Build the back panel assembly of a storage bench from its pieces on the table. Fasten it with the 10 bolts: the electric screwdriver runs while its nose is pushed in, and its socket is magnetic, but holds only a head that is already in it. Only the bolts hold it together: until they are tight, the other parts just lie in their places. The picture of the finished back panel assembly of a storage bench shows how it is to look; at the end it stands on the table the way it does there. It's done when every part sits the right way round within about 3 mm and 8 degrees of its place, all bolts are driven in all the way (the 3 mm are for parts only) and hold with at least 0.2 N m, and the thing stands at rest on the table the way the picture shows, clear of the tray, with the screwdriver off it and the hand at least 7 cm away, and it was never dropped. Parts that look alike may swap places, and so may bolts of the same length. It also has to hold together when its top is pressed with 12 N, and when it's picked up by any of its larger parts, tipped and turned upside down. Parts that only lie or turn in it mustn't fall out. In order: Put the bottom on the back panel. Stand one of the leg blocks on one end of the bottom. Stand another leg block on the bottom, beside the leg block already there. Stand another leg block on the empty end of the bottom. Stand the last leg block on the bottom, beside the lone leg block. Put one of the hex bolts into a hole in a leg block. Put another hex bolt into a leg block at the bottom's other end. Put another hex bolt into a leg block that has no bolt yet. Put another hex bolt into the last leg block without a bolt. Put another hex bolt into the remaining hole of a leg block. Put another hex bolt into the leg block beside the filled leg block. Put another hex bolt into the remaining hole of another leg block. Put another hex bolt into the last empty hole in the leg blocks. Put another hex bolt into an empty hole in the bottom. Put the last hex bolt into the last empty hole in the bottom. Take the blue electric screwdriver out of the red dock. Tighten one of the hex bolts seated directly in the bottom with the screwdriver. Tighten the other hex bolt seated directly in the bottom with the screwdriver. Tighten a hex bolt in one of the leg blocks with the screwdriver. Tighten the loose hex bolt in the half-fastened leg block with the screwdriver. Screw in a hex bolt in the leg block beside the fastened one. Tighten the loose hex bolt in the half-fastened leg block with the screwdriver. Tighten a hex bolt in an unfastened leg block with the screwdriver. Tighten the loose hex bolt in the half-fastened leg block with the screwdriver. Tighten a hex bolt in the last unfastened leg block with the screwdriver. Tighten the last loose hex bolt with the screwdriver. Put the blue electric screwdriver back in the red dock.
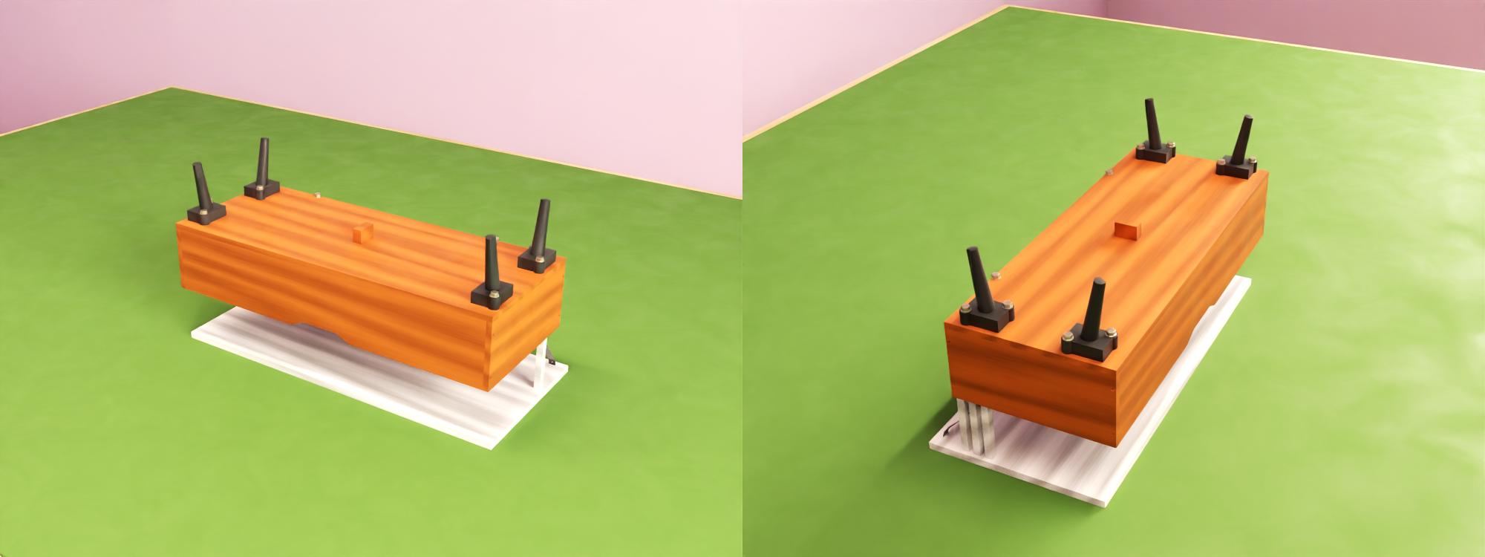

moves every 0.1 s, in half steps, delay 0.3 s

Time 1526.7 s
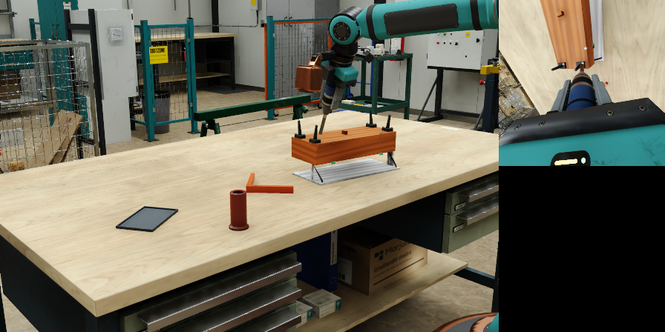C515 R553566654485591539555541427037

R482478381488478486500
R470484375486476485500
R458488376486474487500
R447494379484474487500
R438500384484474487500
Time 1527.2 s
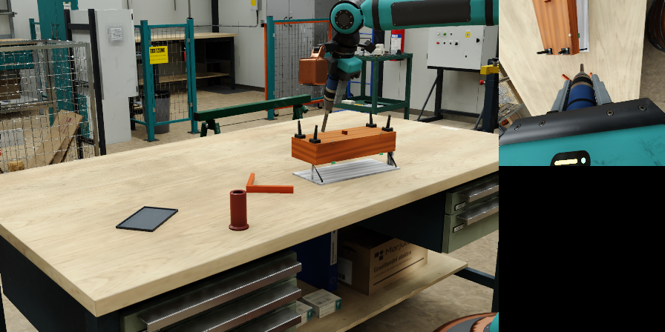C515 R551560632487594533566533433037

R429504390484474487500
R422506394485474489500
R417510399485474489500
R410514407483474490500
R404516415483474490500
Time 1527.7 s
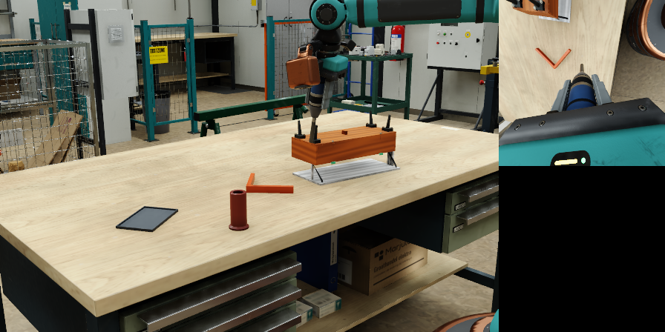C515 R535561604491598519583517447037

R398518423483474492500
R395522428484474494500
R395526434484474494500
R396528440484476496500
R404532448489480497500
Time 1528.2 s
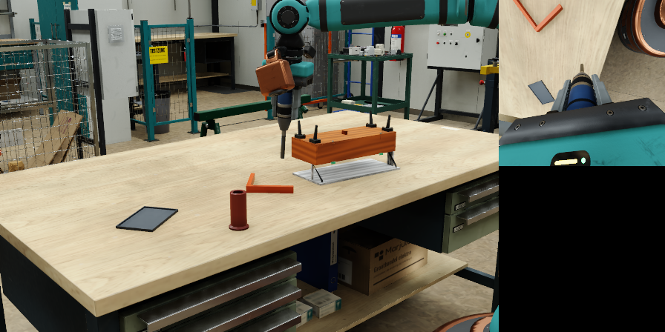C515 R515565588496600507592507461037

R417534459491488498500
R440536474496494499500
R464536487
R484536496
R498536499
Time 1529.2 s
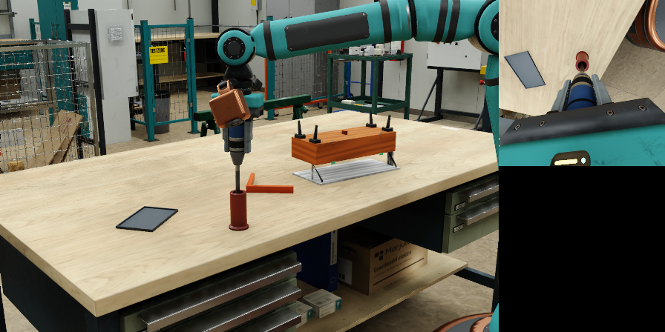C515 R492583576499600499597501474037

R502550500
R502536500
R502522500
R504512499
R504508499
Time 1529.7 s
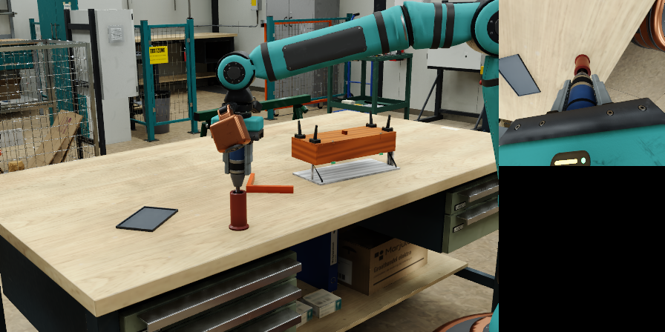C515 R492596576499600499596501474037

R504506499
R502506500
hold
R502500501
hold
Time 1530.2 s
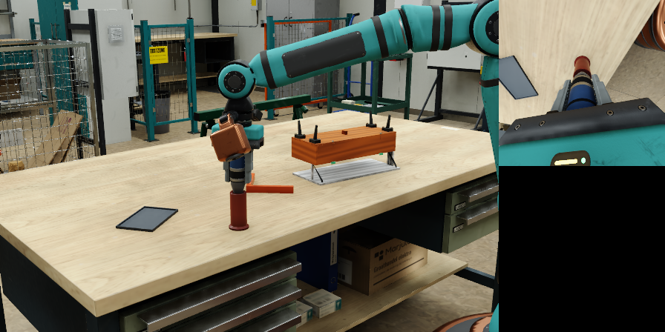C515 R492599576499600499596501474037

hold
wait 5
R502498501502500500521
hold
hold
hold
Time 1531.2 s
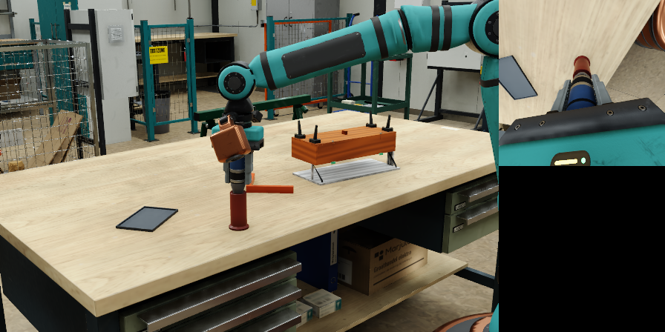C515 R492599576499600498596501474037

R504492499
R504484499
R504464499
R502442500
R502420500
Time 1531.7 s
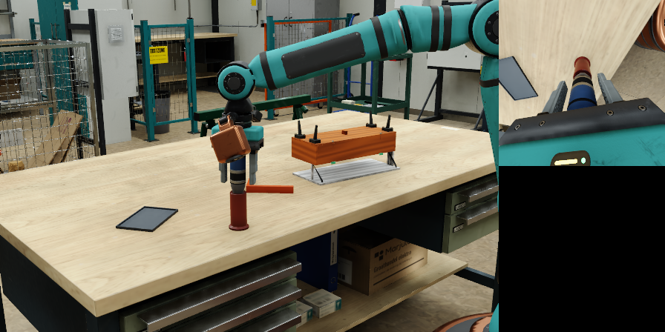C515 R492598576499600499596501474058

R502406500
R502404500
R502414500
R502434500
R502454500
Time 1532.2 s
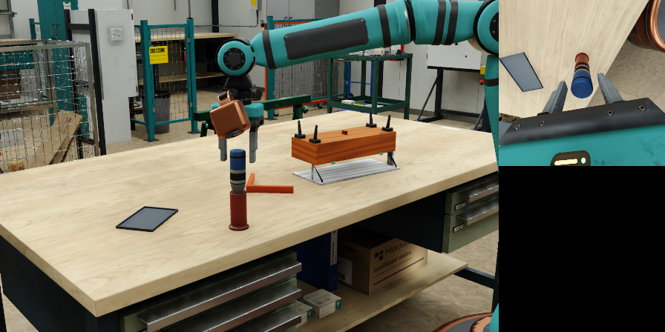C515 R492582576499600499597501474058

R502474500
R502486500
R502494500
hold
hold
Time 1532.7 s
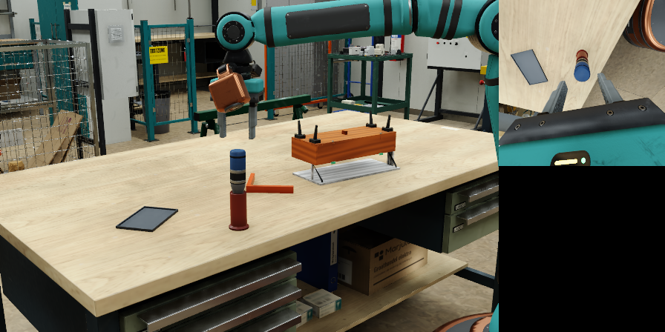C515 R492572576499600499597501474058

hold
hold
hold
hold
hold
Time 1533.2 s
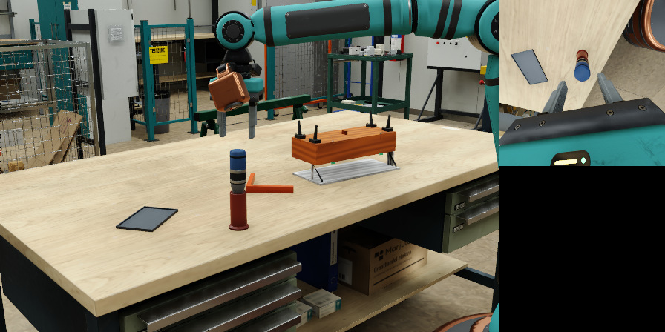C515 R492572576499600499597501474058

hold
hold
hold
hold
hold
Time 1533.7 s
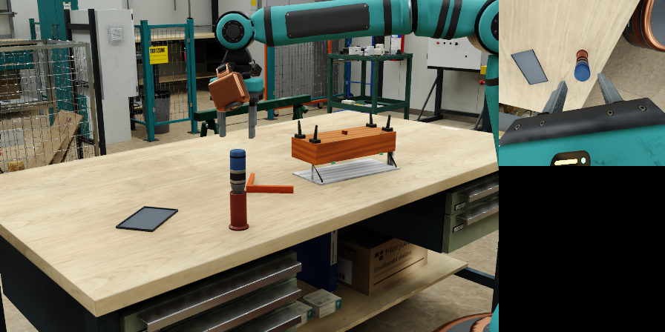C515 R492572576499600499597501474058

done
